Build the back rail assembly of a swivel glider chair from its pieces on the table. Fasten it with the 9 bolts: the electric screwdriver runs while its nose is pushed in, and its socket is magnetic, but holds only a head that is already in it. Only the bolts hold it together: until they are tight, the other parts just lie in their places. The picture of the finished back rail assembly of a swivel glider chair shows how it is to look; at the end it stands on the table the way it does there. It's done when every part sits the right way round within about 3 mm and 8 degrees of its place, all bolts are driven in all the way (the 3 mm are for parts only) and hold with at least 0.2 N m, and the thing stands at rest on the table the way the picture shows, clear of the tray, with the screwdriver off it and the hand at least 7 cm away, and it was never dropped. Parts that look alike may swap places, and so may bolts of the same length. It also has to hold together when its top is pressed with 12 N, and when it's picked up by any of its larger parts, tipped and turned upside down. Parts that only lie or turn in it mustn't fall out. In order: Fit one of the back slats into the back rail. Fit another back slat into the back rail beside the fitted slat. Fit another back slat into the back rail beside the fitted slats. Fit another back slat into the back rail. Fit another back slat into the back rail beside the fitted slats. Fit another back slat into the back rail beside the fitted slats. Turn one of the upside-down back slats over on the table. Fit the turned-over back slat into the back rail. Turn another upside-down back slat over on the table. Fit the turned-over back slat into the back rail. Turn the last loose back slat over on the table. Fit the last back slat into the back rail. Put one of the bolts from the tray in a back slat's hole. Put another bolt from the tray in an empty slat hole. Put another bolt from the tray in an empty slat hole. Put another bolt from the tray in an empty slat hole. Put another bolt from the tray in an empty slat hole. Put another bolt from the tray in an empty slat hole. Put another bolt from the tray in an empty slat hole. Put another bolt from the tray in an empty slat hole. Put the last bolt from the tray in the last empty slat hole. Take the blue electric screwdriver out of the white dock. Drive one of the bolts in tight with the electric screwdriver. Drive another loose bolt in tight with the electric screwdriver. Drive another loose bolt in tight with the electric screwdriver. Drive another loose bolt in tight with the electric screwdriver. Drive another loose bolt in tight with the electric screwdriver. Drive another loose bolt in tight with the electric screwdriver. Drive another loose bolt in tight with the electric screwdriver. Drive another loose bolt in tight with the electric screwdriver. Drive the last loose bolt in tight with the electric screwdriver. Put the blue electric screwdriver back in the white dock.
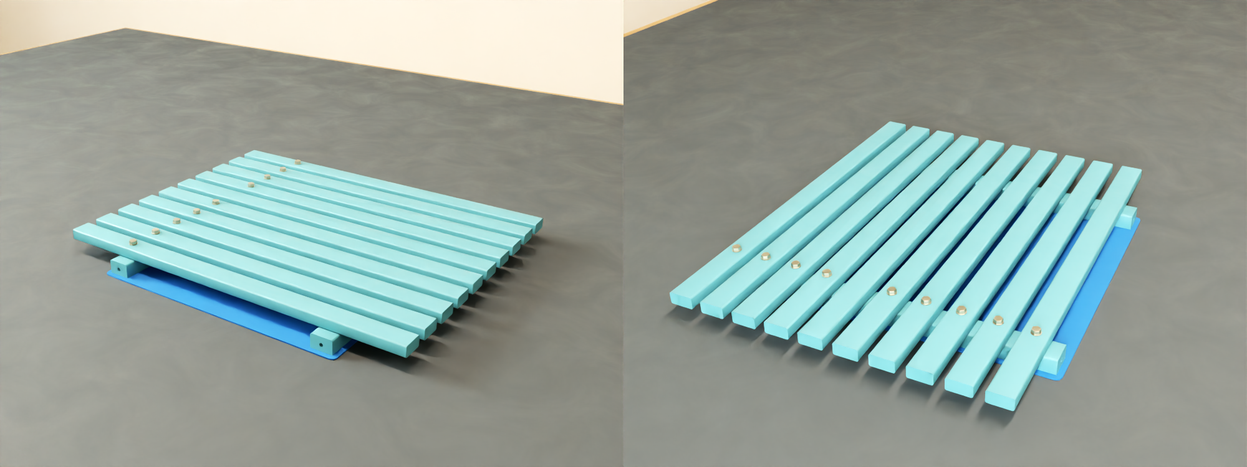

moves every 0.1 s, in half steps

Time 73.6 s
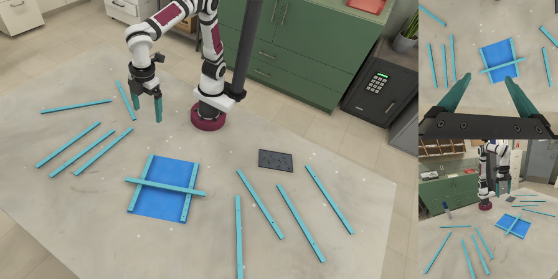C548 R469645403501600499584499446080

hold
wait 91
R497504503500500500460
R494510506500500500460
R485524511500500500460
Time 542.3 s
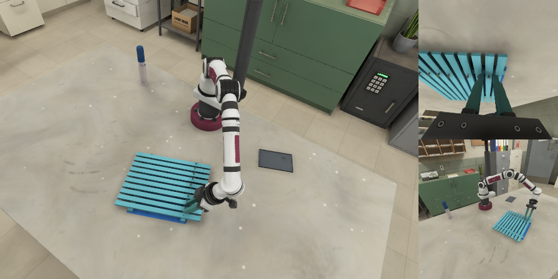C548 R501714358449585511478499402021

hold
hold
hold
hold
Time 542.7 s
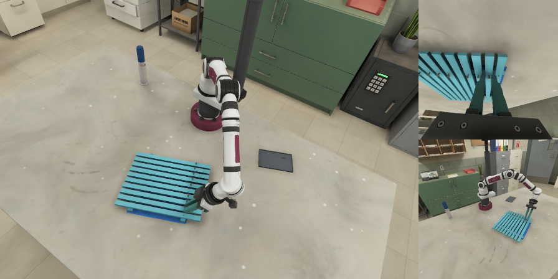C548 R501714358449585511478499402013

hold
hold
hold
hold
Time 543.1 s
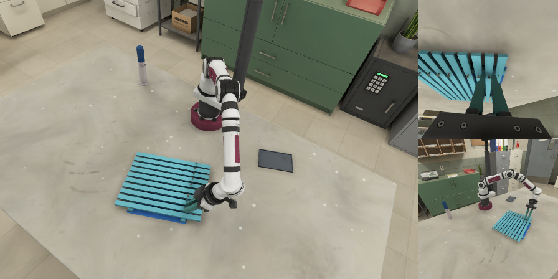C548 R501714358449585511478499402013

hold
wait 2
R500496500
R500486500
R504476501499498498500
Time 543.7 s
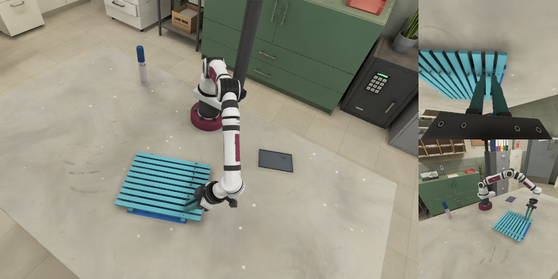C548 R501712359449585510478499402013

R511470503499496498500
R521474508501490496500
R536488516500478492500
R556500524500466485500
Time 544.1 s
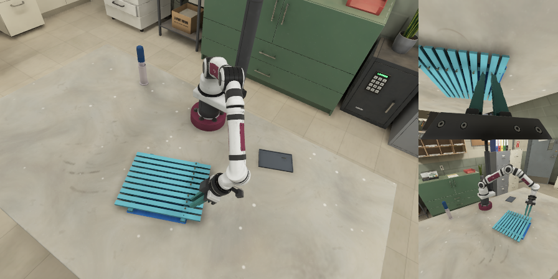C548 R508708361452588503491499400013

R576502535500454481500
R589500543503444476503
R593500550506438473500
R595502554511436474495
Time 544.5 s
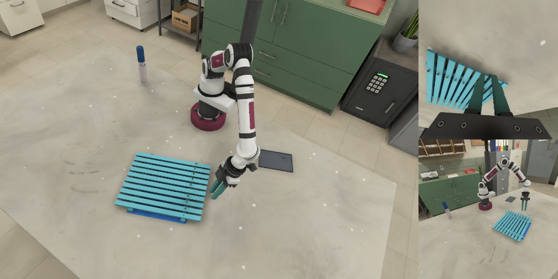C548 R528708371470595488533499406016

R591504557513436475500
R587502556515436474500
R579500553518438478500
R572502549519442481500
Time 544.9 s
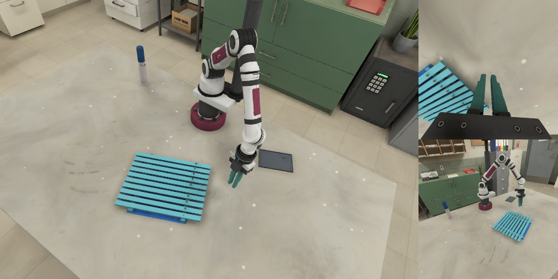C548 R546708383490599489572500431011

R566504544522444483500
R566502544522440485500
R567502546525438486500
R570502549528434489500
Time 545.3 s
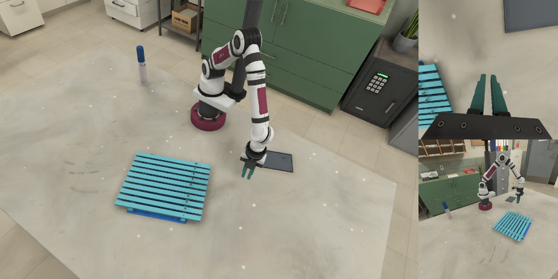C548 R561709393501600504595500469011

R571502551529432491500
R571502553532430494500
R572502549531430499500
R571502547530430503500
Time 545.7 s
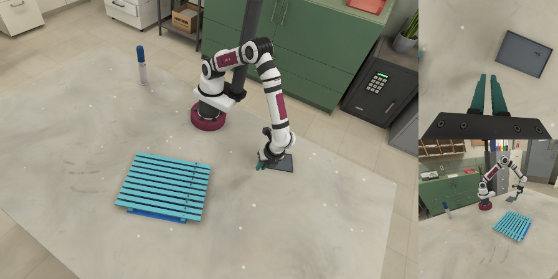C548 R576709405495597525598500520011

R569502547530430507500
R569502547528430510500
R571502547525430513500
R573502546524430517500
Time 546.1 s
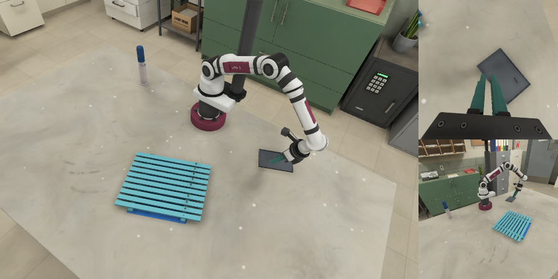C548 R591709416469589534574500567011

R573500546521432521500
R571498545517438520500
R559500540512448517500
R546506532509460514500
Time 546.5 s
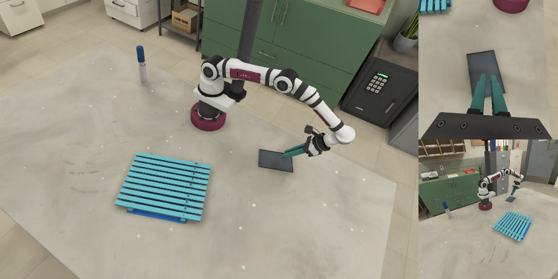C548 R604709425443579524539499592011

R530514522505474509500
R519522515501486504500
R508528506501494502500
R503526501
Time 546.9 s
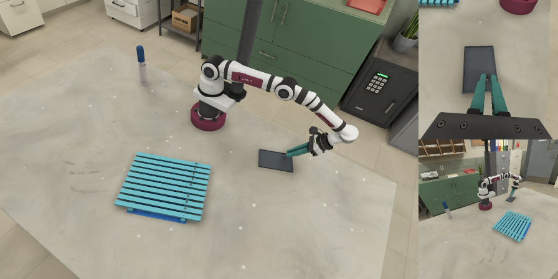C548 R607713428438576520529499596011

R499514498
hold
hold
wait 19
R500502500
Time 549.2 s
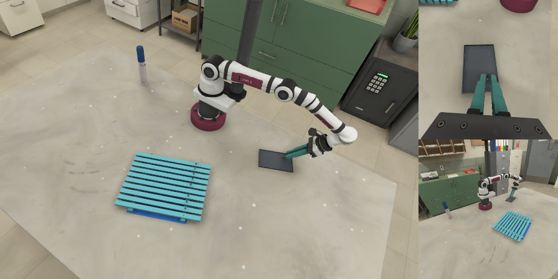C548 R607714427439576520530499595011

R498510501
R496518501
R496518501
R496514499
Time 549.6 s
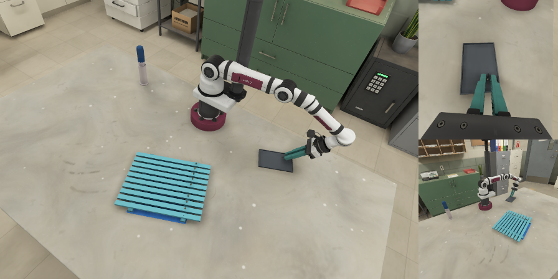C548 R606717428438576520530499595011

R498510501
R498506501
R500506500
R500504500
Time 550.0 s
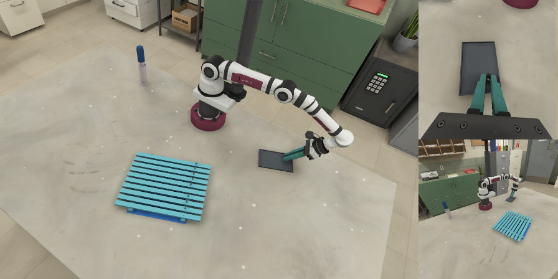C548 R606719428438576520530499595011

hold
R500502500500500500489
hold
hold
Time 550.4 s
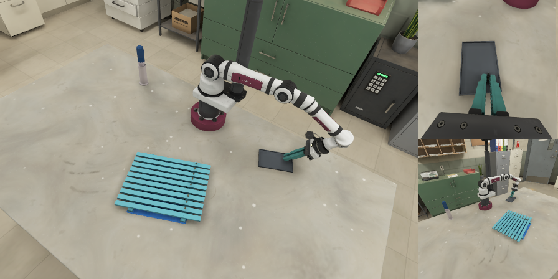C548 R606719428438576520530499595007

hold
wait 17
R499492503
R498476501
R494460495498502501500
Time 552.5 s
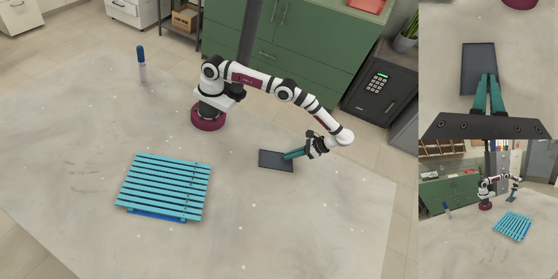C548 R606717428439576520530499595006

R486452490493506504500
R468462479485516511500
R445480465476528516500
R426492452465540522500
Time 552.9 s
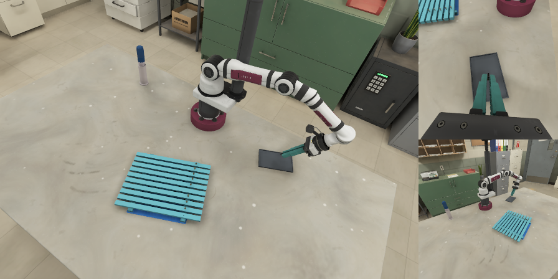C548 R599710423436575519541512591006

R414494441453546525500
R409494436447550525500
R409494438444550522500
R413496437443550520500
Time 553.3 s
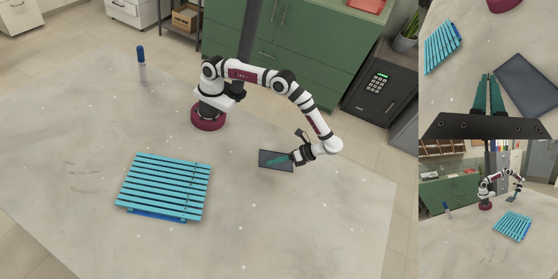C548 R580709409431570517564549559006

R414496435442550516500
R413496431440552515500
R413496431439552513500
R413494431440550510500
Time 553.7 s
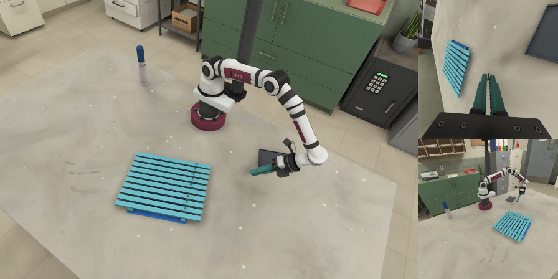C548 R562709394429569515571571505006

R415494430440550508500
R415494430442550508500
R413494429443550505500
R409496432443548505500
